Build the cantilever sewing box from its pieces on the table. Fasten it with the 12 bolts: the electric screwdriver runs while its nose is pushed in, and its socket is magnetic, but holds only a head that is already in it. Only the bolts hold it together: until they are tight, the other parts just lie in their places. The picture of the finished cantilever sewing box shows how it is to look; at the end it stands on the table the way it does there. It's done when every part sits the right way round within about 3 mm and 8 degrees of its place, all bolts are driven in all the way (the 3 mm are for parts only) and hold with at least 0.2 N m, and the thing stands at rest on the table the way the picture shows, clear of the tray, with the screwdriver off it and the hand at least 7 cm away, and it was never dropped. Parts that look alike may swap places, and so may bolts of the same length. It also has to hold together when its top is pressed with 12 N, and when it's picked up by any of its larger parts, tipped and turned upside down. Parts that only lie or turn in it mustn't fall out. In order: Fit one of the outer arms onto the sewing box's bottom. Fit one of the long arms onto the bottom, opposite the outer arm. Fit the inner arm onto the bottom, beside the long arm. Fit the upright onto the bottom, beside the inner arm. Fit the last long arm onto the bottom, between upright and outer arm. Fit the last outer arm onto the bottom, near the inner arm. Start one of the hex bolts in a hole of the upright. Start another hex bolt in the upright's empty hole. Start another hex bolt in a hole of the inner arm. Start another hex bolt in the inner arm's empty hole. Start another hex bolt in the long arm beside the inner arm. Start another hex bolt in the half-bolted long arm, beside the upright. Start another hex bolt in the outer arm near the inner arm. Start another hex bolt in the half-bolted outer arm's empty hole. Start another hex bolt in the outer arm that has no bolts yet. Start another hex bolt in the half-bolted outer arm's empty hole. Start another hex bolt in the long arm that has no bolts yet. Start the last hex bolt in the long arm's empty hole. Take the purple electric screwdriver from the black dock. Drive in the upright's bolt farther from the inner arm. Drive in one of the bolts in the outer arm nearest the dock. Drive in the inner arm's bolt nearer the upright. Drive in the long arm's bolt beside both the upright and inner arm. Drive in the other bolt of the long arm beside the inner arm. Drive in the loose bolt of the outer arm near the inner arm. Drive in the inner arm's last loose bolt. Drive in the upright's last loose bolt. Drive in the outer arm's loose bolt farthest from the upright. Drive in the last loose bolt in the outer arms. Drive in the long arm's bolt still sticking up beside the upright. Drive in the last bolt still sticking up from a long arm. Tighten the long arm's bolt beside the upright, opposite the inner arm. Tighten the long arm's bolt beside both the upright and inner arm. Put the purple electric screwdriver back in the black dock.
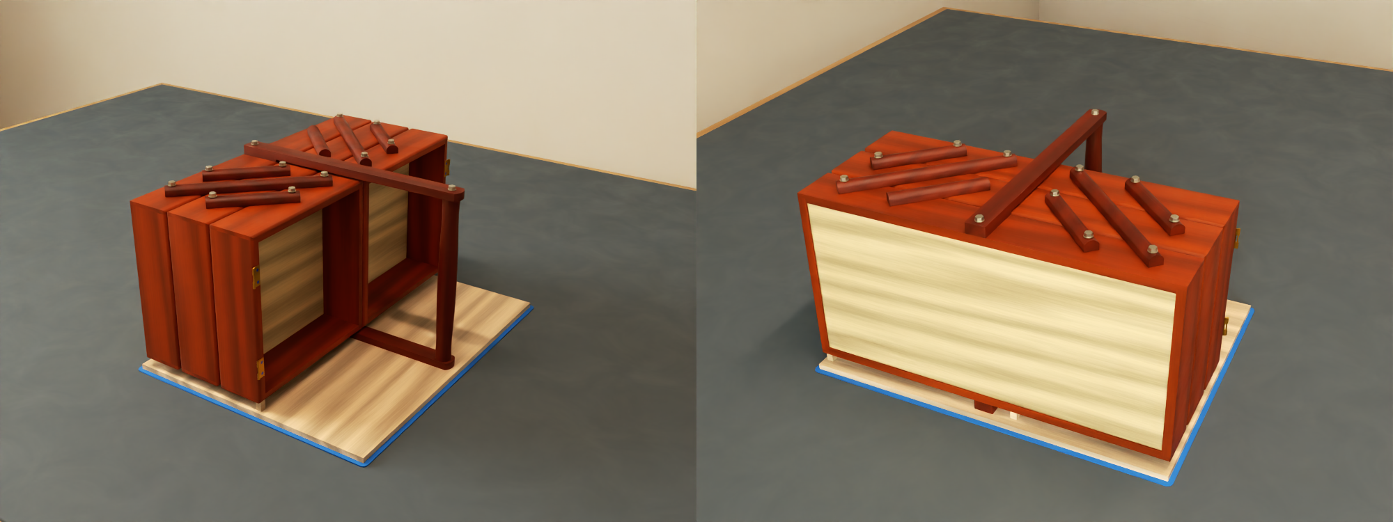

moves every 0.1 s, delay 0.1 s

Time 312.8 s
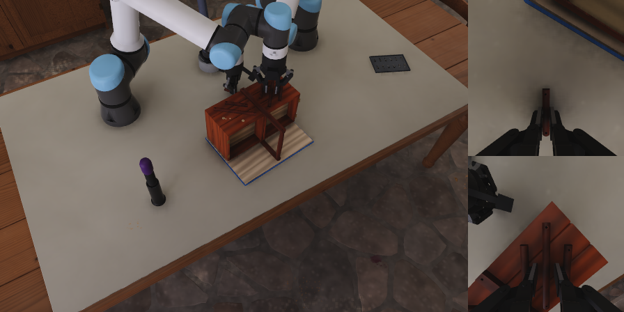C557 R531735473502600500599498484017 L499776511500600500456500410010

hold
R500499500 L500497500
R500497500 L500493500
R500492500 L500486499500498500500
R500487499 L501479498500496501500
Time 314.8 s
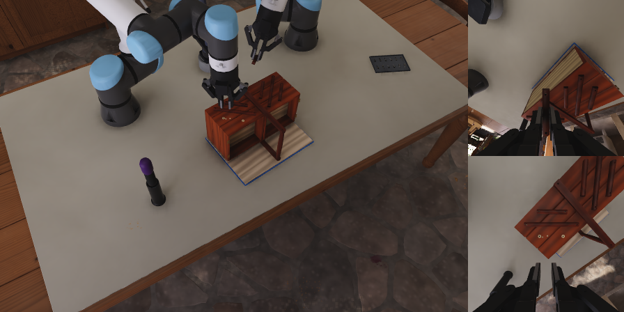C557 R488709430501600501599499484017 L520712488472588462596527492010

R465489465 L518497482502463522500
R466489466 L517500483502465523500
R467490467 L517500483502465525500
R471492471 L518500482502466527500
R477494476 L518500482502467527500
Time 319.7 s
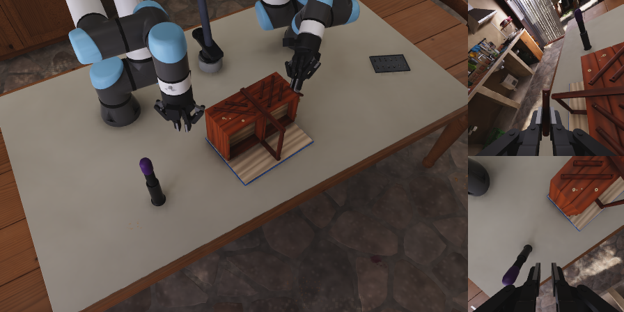C557 R465702408500600500599500484017 L544713453471553420451563560010

L481505496500525468500
L481504496500527469500
L481505497499529471500
L481505497499530472500
L482505496500531472500
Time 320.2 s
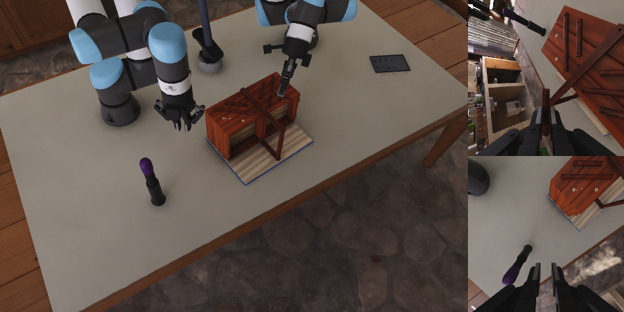C557 R465702408500600500599500484017 L533716451470571437533570563010

L482504495500531473500
L482505496499532474500
L482505497499533476500
L482505497500535477500
L483504496500536479500
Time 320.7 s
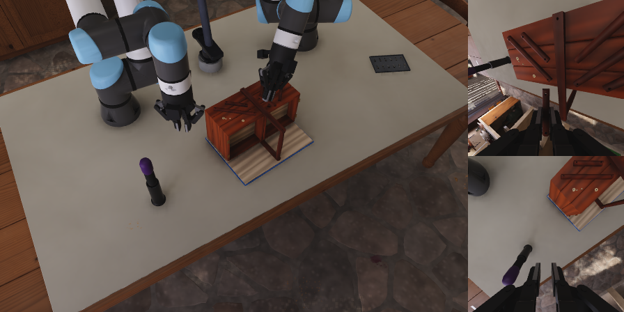C557 R465702408500600500599500484017 L524719449473584452585544529010

L483504496500536480500
L482504496501537481500
L483504496501537481500
L483504496501538482500
L483504496501538484500
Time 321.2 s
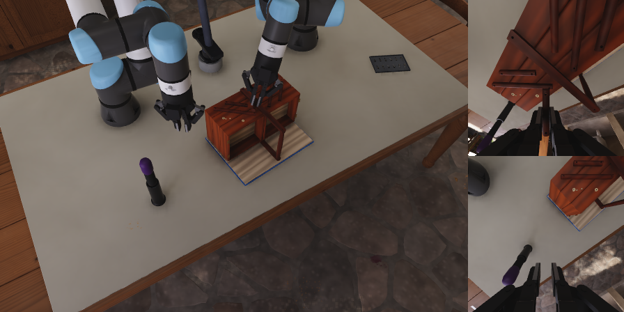C557 R465702408500600500599500484017 L513722447480594473590507457010

L484504496502538486500
L484504496503539488500
L483505496504540489500
L484505496504540489500
L485505496504538490500
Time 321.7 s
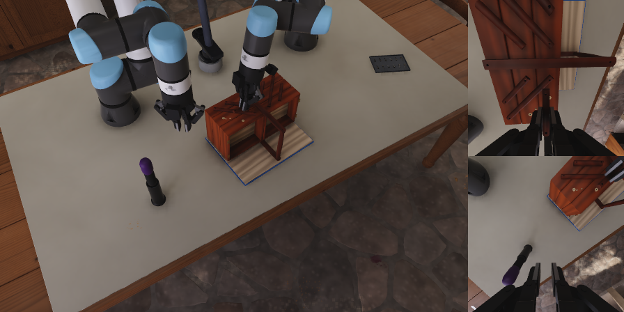C557 R465702408500600500599500484017 L505724445489599491537495407010

L486505496504535490500
L488508497503530492500
L491510498502523494500
L494511498502515496500
L496511499501508498500
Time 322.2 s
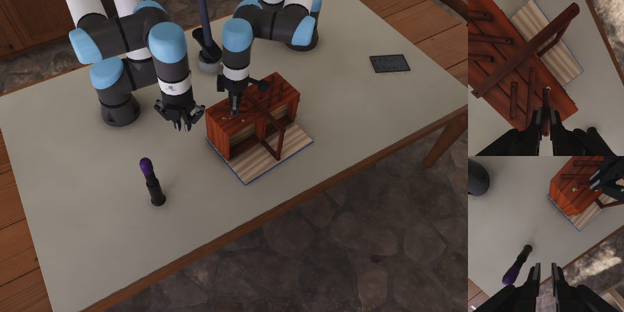C557 R465702408500600500599500484017 L499729443501600500487500401010

L498510500500503499500
L500507500
L500504500
hold
hold
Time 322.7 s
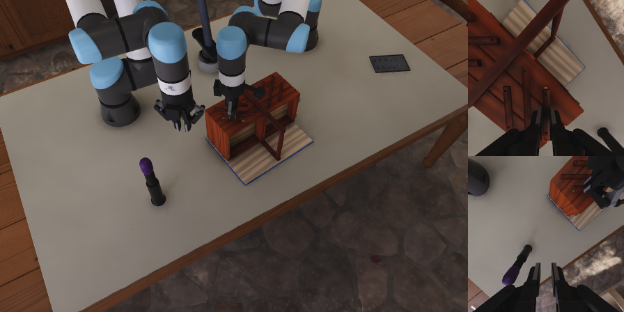C557 R465702408500600500599500484017 L498732443501600500484500401010

hold
L500500500500501500500
hold
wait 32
L501501500
L501502500
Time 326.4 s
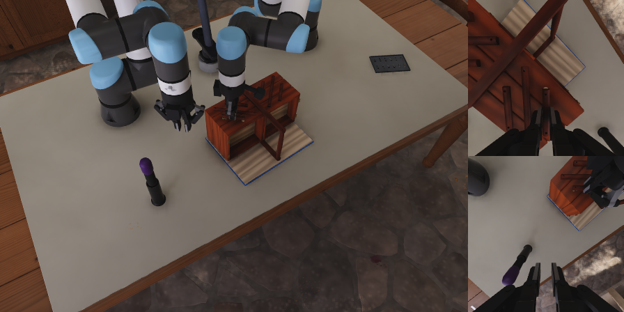C557 R465702408500600500599500484017 L499732443501600500483500401010

L500503500
L500503500500500501500
L500503500
L501503500
L500503500
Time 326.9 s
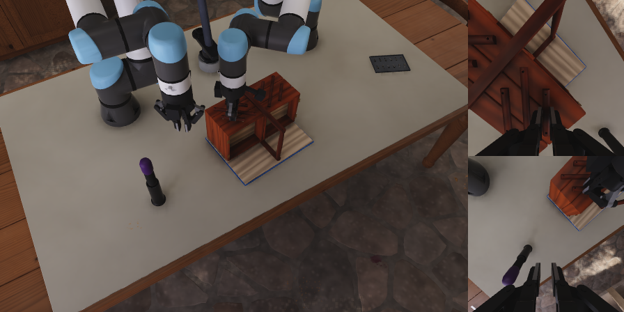C557 R465702408500600500599500484017 L499734443501600500483500401010

L500502500
L500501500
L500501500
L500501500
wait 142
L500502500500500500514
L500502500500500500507
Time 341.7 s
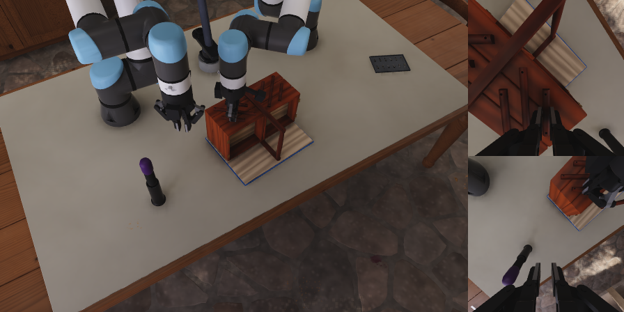C557 R465702408500600500599500484017 L499734443500600500483500401023

hold
hold
L500499500
L500498500
L500496500
